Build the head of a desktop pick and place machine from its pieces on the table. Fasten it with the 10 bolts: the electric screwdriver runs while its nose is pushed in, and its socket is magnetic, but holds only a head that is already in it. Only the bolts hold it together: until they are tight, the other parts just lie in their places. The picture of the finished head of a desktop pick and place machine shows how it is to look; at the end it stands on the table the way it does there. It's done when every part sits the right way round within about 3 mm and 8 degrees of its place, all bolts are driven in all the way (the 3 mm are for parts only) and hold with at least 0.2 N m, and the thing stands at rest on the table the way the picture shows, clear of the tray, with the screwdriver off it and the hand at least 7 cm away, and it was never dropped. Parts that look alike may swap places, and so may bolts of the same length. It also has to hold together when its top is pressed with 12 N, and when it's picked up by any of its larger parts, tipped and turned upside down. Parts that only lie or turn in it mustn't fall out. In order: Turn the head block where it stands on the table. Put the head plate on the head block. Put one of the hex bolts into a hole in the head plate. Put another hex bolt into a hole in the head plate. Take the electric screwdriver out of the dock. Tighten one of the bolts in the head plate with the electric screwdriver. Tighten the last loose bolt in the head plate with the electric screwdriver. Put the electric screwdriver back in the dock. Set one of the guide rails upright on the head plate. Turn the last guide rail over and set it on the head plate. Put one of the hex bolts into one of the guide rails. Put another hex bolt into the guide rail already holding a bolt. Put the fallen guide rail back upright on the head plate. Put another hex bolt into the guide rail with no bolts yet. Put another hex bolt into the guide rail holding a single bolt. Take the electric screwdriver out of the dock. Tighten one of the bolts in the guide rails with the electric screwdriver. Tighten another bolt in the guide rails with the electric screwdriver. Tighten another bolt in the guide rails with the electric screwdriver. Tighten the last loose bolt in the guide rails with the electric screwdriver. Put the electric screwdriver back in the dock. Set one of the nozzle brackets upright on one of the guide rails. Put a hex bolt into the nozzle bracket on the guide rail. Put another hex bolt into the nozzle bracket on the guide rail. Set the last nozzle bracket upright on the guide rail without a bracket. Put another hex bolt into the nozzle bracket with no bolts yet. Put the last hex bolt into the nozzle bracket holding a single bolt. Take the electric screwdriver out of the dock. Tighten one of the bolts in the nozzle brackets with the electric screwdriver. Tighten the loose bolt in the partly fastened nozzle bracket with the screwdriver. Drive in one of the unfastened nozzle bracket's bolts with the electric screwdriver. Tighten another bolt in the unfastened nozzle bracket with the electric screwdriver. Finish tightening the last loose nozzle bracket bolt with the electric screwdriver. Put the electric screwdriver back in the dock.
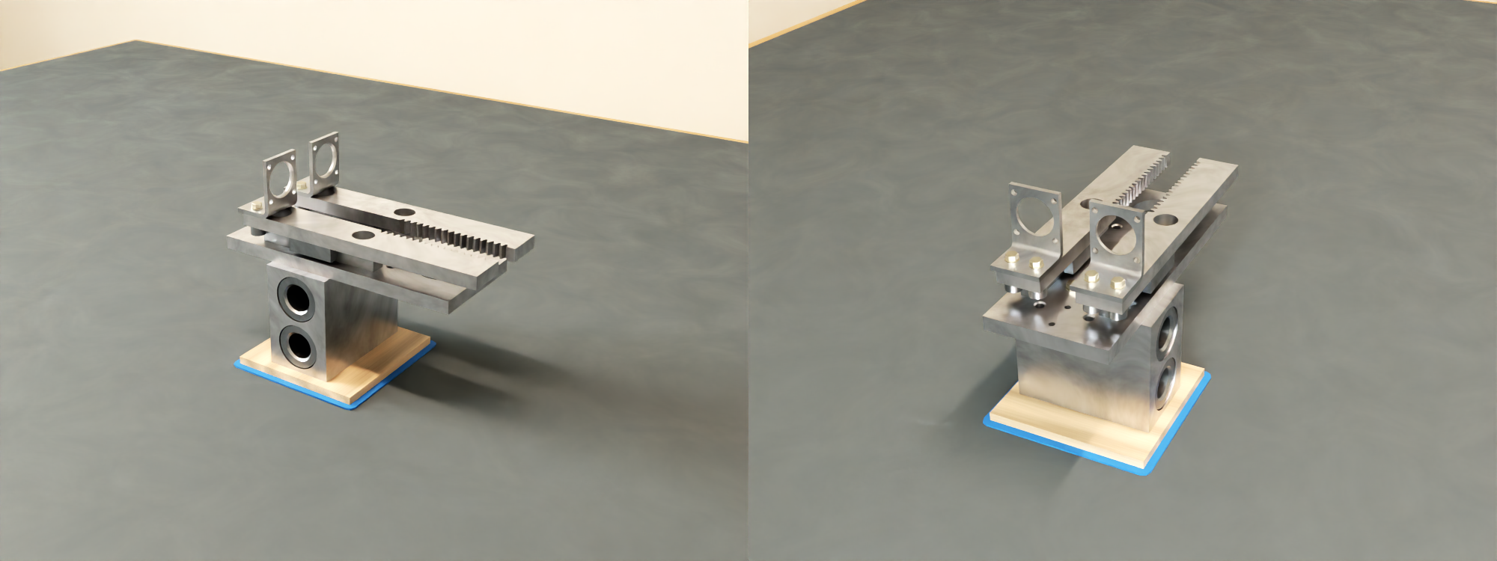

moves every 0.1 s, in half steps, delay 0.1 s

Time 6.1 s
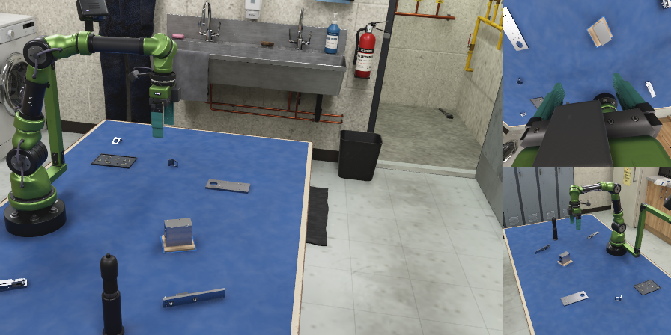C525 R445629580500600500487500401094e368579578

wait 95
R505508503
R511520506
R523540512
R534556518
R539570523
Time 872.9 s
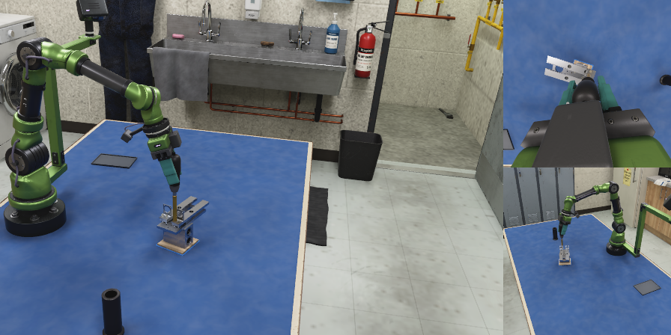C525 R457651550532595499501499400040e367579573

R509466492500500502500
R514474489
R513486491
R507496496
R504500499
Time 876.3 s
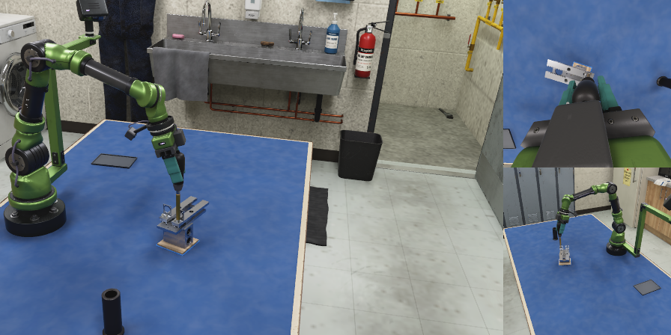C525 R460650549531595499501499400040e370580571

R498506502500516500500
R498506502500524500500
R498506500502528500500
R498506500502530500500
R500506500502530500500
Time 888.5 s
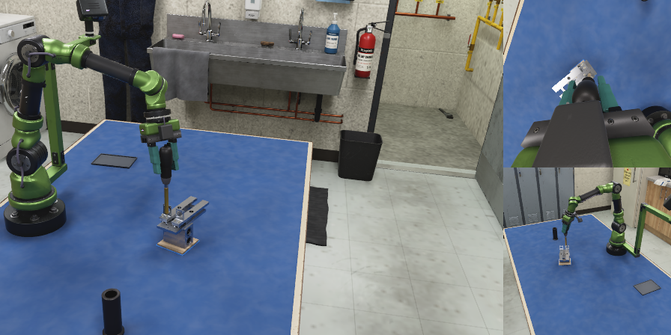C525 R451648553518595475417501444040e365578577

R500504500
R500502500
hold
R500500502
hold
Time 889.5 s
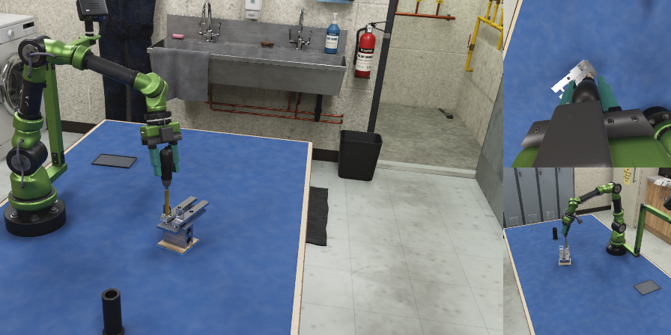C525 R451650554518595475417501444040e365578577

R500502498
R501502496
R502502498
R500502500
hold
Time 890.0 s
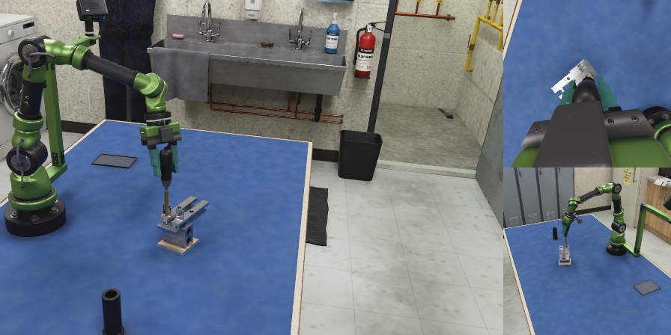C525 R451650553518595475417501444040e366578577

R498502500500498500500
R498502500500488500500
R500500500500476500500
R500496500500472500500
R500498502500472500500
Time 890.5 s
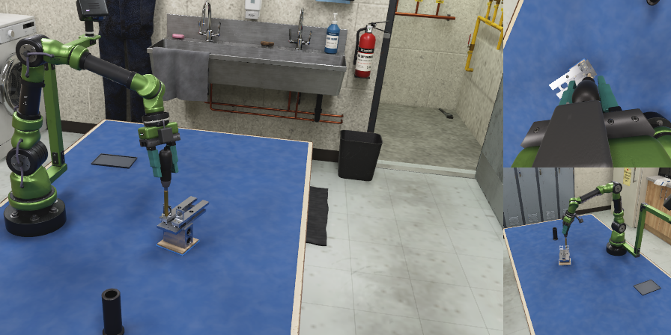C525 R451650553522595478426501432040e364578577

R502498502500472500500
R502498500500472502500
R500498498500472500500
R500498498500472500500
R500498500500472500500
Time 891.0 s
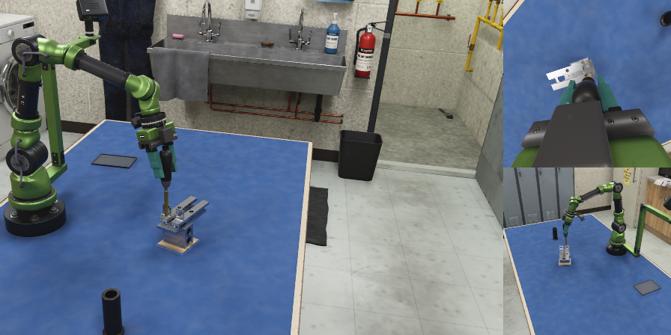C525 R451650553526595484445501417040e362578576

R500498500500472500500
R500498500500472500500
R500498502500472500500
R500498502500472500500
R502498500500470500500
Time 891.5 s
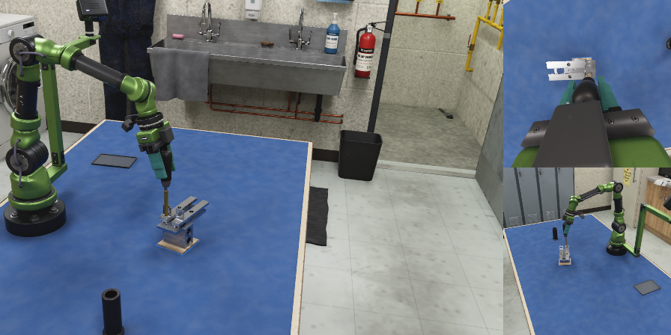C525 R451650554529595492472501404040e361578576

R502498500500470500500
R500498502500472500500
R500498502500472498500
R500500500500474498500
R498500500500484500500
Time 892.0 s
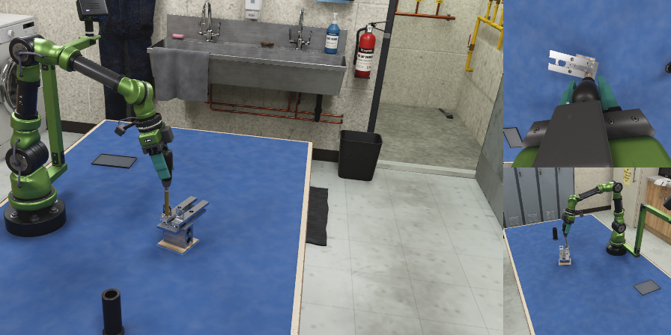C525 R452650554531595500496501400040e361578575

R498500500
R500502500
R500504500
R500508500
R500510500
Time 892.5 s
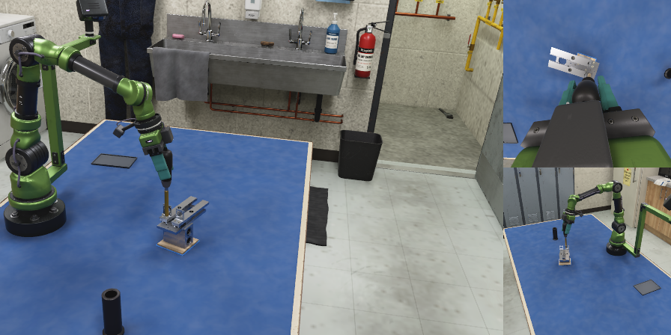C525 R452650554531595501501501400040e361578575

R500512500
R500512500
hold
hold
R498510500
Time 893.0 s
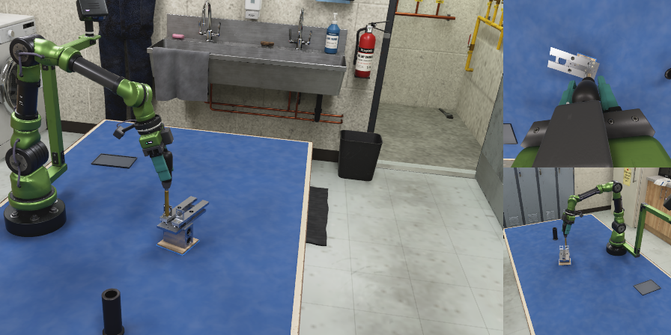C525 R452651554531595501501501400040e361578575

hold
hold
hold
hold
hold
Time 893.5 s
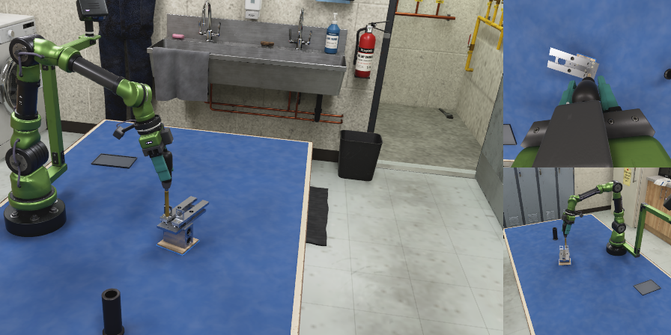C525 R452651554531595501501500400040e361578575

hold
hold
hold
hold
hold
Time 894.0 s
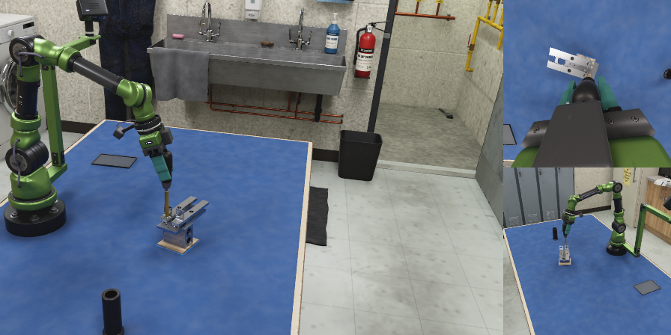C525 R452651554531595500501500400040e361578575

hold
hold
hold
hold
hold
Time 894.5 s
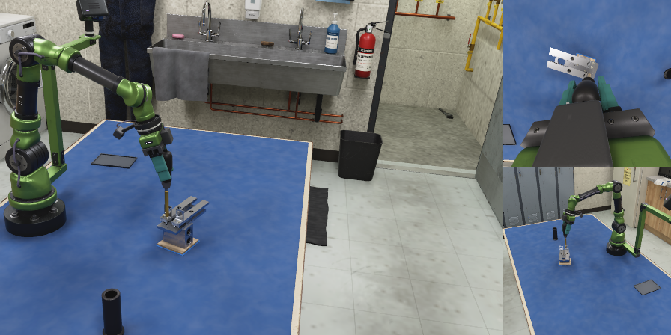C525 R452651554531595500501500400040e361578575

hold
R500510502
hold
hold
R497510505
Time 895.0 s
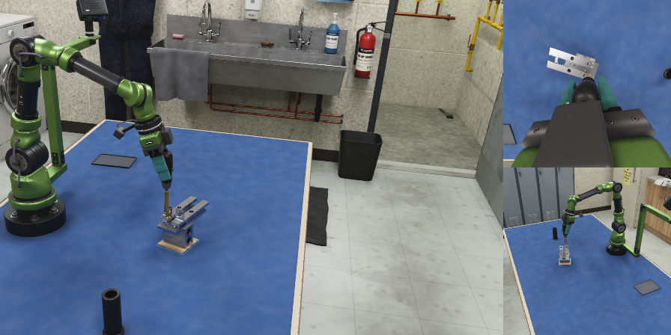C525 R452651553531595500501500400040e362578575

hold
R495510505
R496510503
R498510498
R500508498
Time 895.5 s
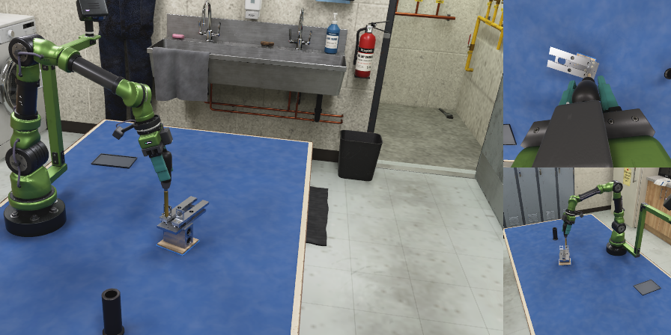C525 R451651554531595501501500400040e361578575

R502508498
R502508500
R502508502
R501508504
R499508504
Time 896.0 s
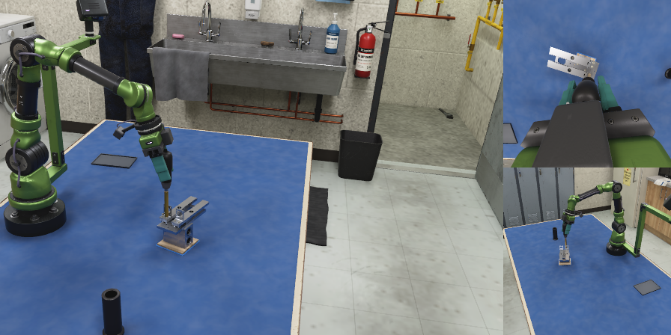C525 R452651554530595501501501400040e362578575

hold
R498508500
hold
hold
hold
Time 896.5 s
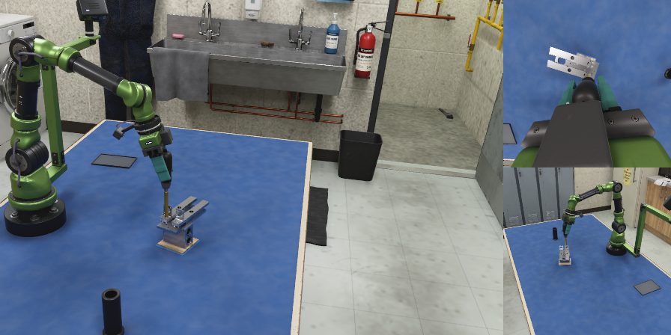C525 R451651554531595501501501400040e361578575

hold
hold
hold
hold
hold
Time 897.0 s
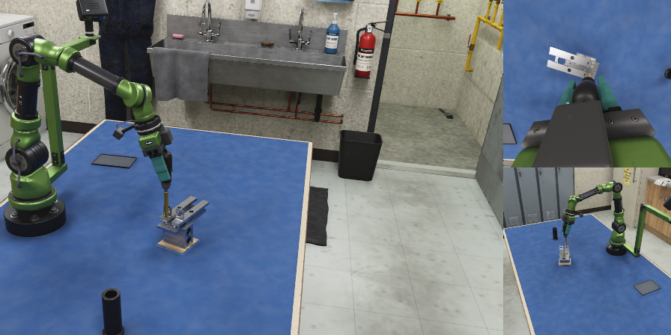C525 R451651554531595501501501400040e361578575

hold
hold
hold
hold
hold
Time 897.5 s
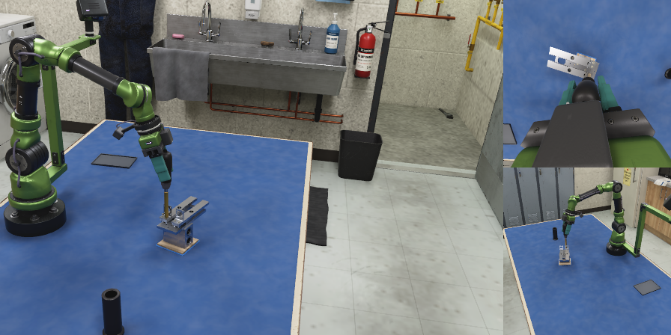C525 R451651554531595501501501400040e361578575

hold
hold
hold
R500502500
R500492500
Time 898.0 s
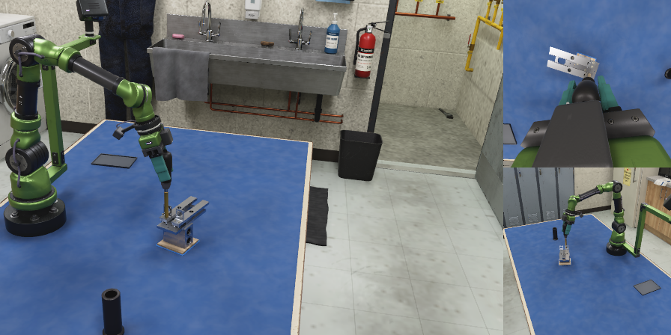C525 R451651554531595501501501400040e361578575

R498482498
R492468500
R488466500
R490480500
R492494500
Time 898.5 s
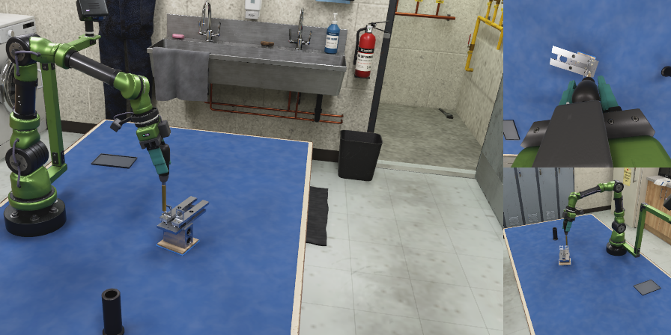C525 R450645554531595501501501400040e359577575

hold
hold
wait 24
R498502502
R497506507
R496510509
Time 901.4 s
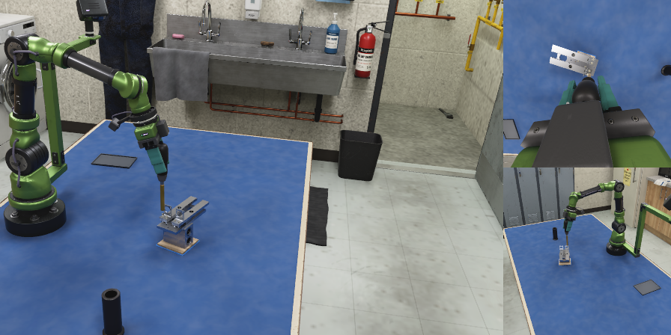C525 R449646554531595501501501400040e358577576

R496512509
R495512507
R499510504
R500506502
R500504500
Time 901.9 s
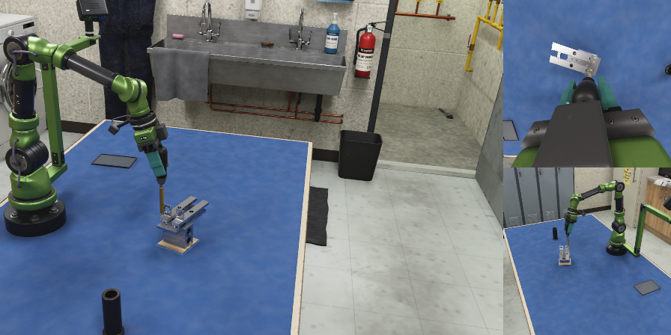C525 R448649556531595501501501400040e357577576

hold
R502502500
hold
hold
R498502500
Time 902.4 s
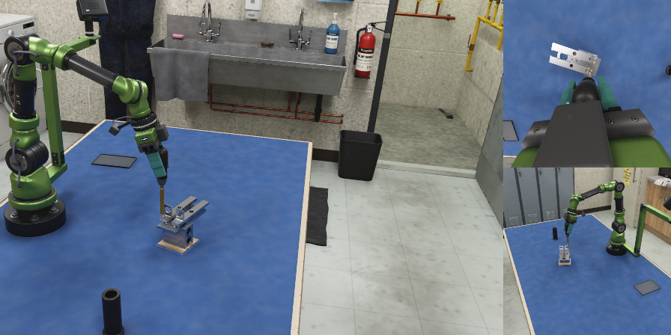C525 R448650556531595501501501400040e358577576

hold
hold
R500504498
R502504498
hold
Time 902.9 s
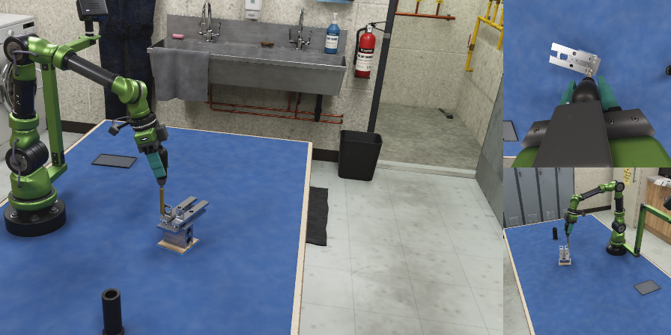C525 R448650556531595501501501400040e358577576

hold
hold
hold
hold
R502502500500508500500
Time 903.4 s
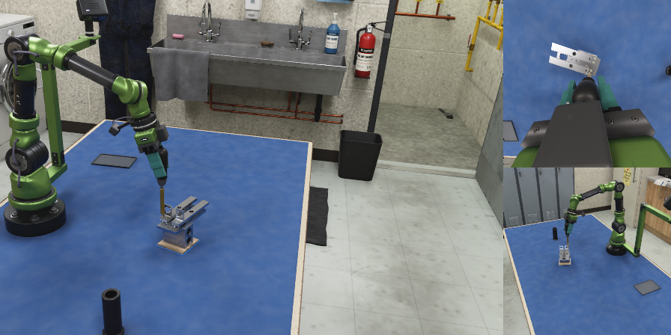C525 R448650555531595501501501400040e358577576

R502504500500520500500
R500504500500526500500
R500504498500528500500
R500502498500528502500
R500502498498528502500
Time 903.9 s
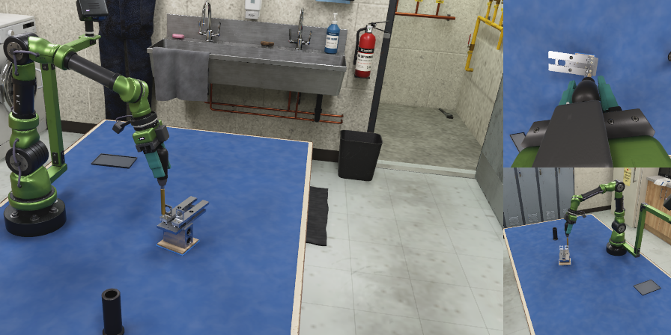C525 R449650555531595494478501402040e357577576

R500504500498530502500
R500502498500530502500
R500502498500528500500
R500502500500528500500
R498502500500528502500
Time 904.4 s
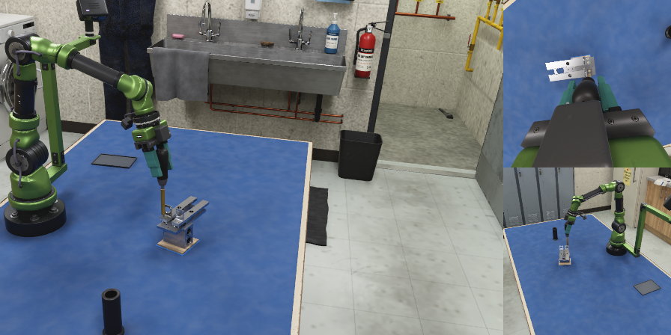C525 R449650555528595486453501412040e358577577

R500502500500528502500
R498502500500528502500
R498502500500530500500
R500502500500530500500
R500500500500528502500
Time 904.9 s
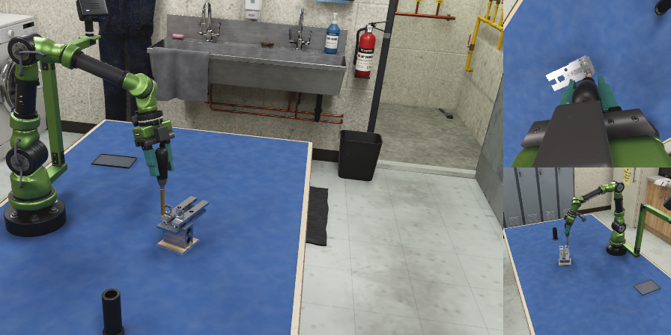C525 R448650555523595479430501428040e360577577

R500500500500528500500
R500500500500528500500
R502500500502520500500
hold
R500502500500502500500
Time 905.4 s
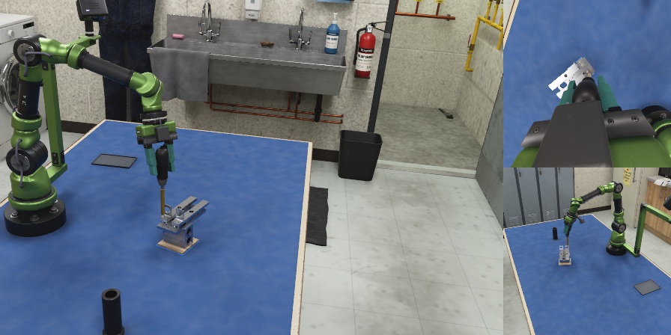C525 R449650555518595475418501443040e363578577

R500506500
R498508500
R498510502
R498512502
R500512502
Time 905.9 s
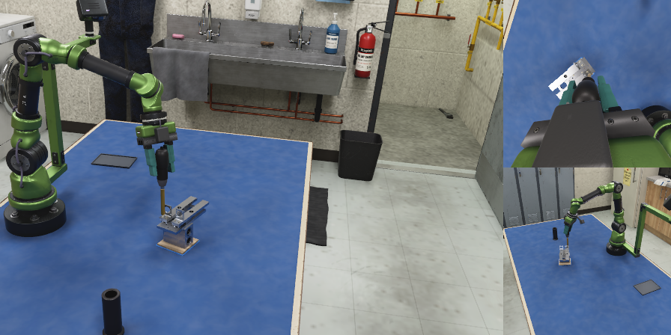C525 R448651555518595474417501444040e363578577

R500510500
hold
R500508500502500500500
hold
hold
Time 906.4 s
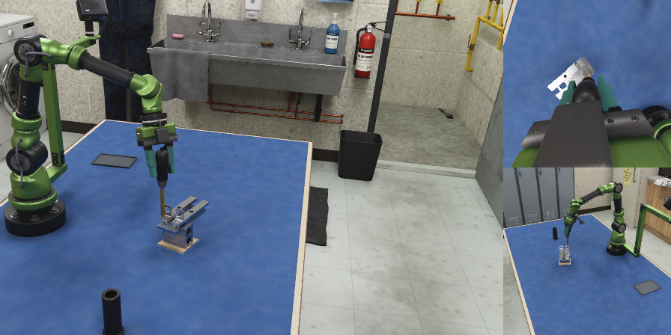C525 R448651555518595474417500444040e363578577

hold
hold
hold
hold
hold
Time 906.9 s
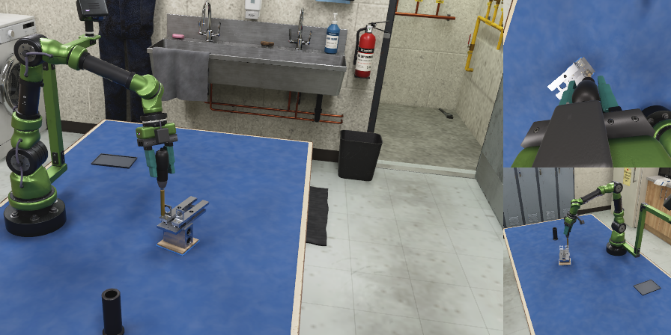C525 R448651555518595474417500444040e363578577

hold
hold
hold
hold
hold
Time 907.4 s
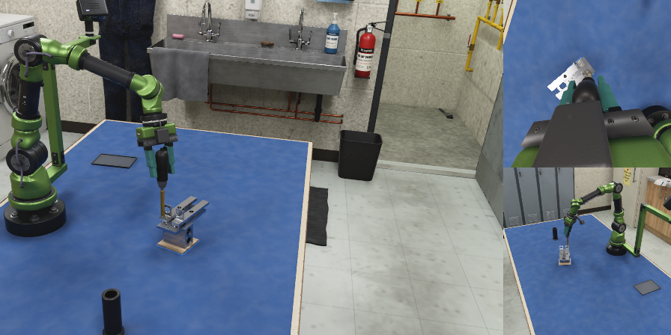C525 R448651555518595474417500444040e363578577

hold
hold
hold
hold
hold
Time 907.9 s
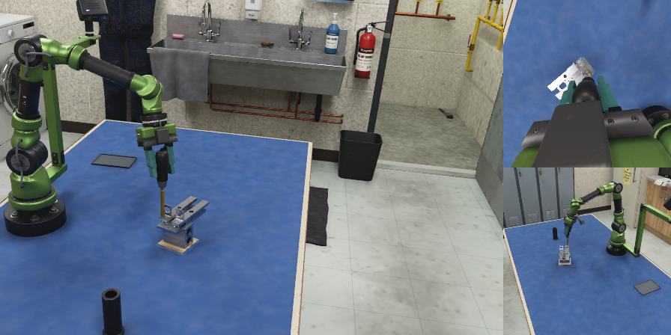C525 R448652555518595474417500444040e363578577

R500510500
R500512500
hold
hold
R500510502
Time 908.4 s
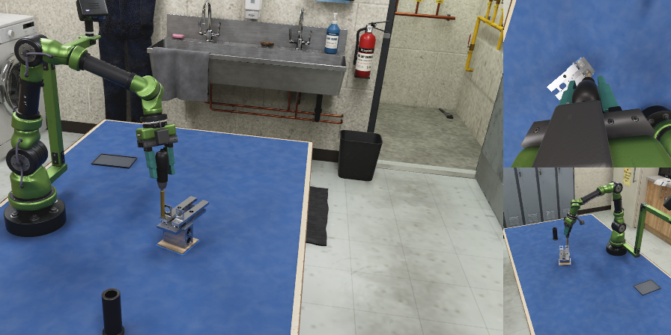C525 R448652555518595474417500444040e363578577

hold
hold
hold
R498510500
hold
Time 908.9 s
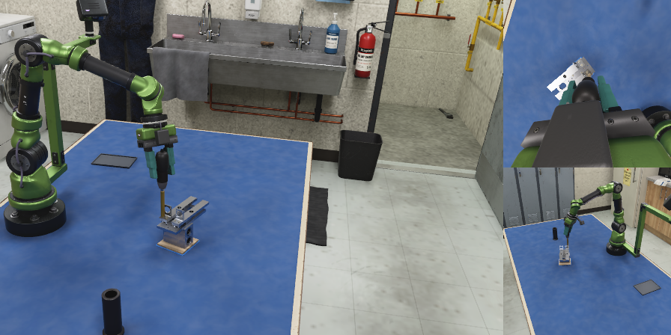C525 R448652555518595474417500444040e363578577

hold
hold
hold
R500510500
hold
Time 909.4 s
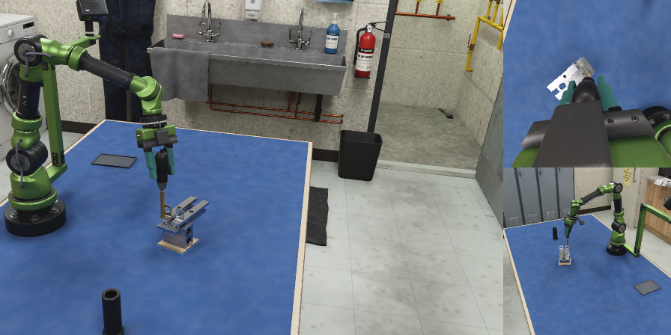C525 R448653555518595474417500444040e363578577

hold
hold
hold
hold
hold
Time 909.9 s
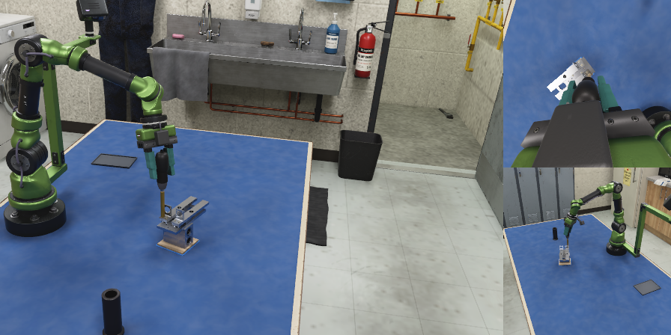C525 R448653555518595474417500444040e363578577

hold
R498508500
hold
hold
R498510500
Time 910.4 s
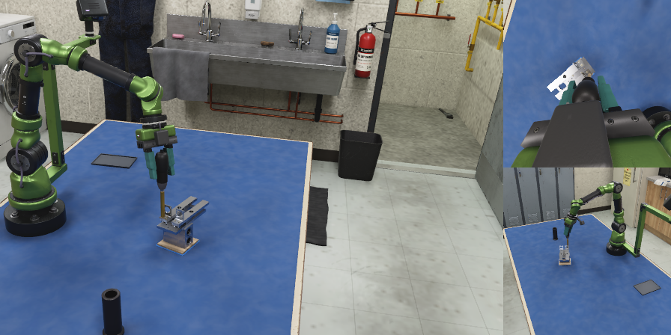C525 R448653555518595474417501444040e363578577

hold
hold
R500510500
hold
hold
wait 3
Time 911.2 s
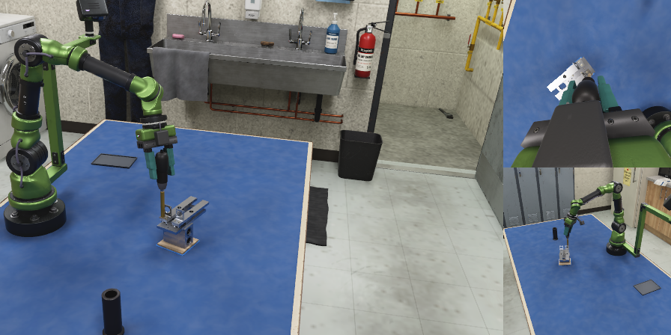C525 R448653555518595474417501444040e363578577

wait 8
R498506500
R498500500
R498490500
R498480500
R502472500
R511468496
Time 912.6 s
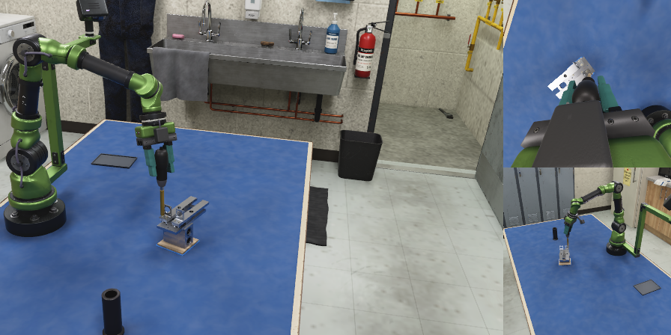C525 R448649555518595475417501444040e362578577

R517474493
R513484493
R507494494
R504498497
hold
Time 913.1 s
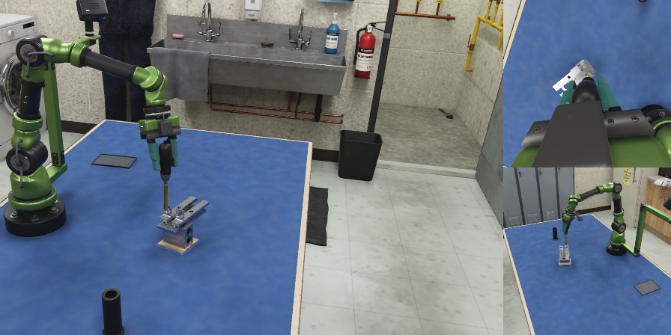C525 R451646553518595475417501444040e364578577

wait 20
R500500500
R500508500
R498518498
R498520498
R500516500
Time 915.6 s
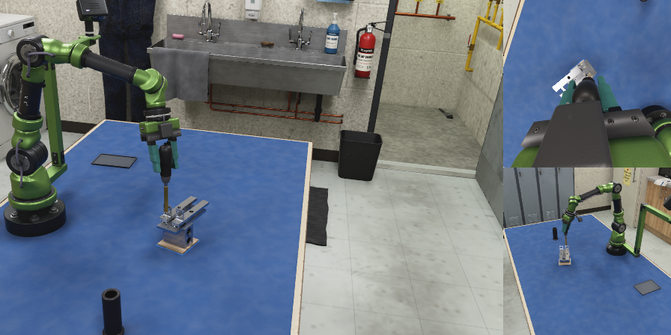C525 R451648553518595475417501444040e365578577

R502508502
R502504502500496500500
R500504502500486500500
R500504502500478500500
R500504502500472500500
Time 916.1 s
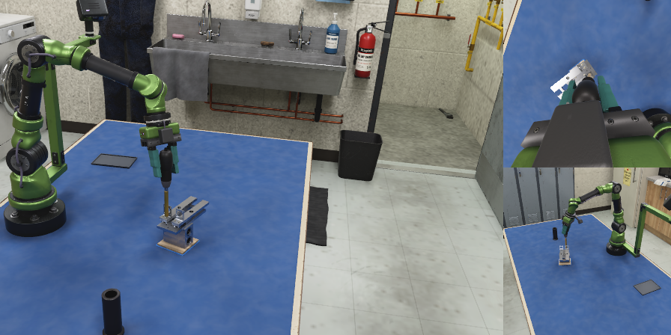C525 R451650553519595476420501440040e365578577

R500504502500470500500
R500504500502472500500
R502504498502472500500
R502504500500472500500
R502504500500472500500
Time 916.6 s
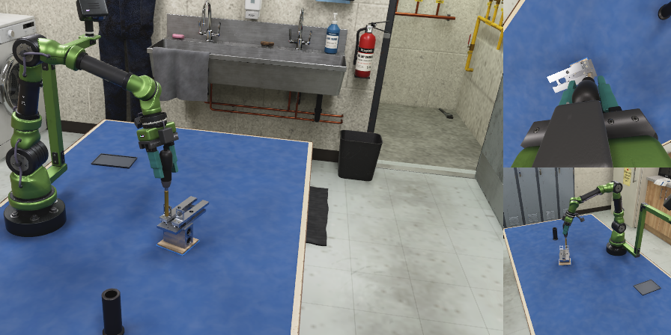C525 R451651554525595482439501421040e362578576

R502504500500472500500
R500504502500472500500
R498504500500470498500
R498504500500470498500
R498504498500472500500
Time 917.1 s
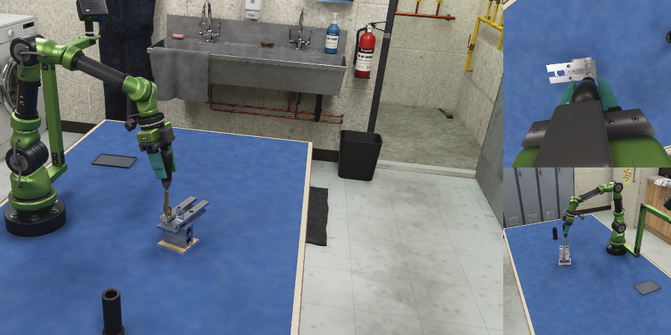C525 R452651554529595489462501407040e361578576

R500504498498472500500
R502504498498472500500
R502504498500472502500
R502502498500472502500
R500504500500474500500
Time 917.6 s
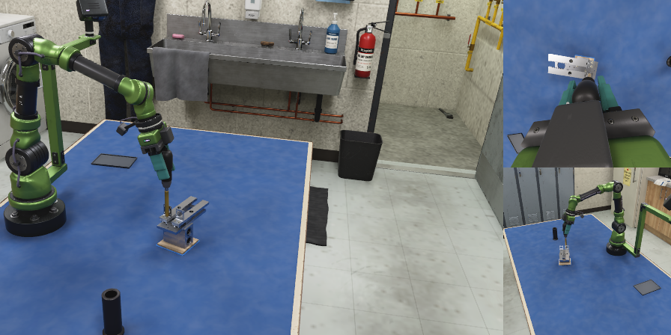C525 R452650554531595498491501400040e361578575

R498506498498484500500
R498508498
R500510498
R500512498
R500514498
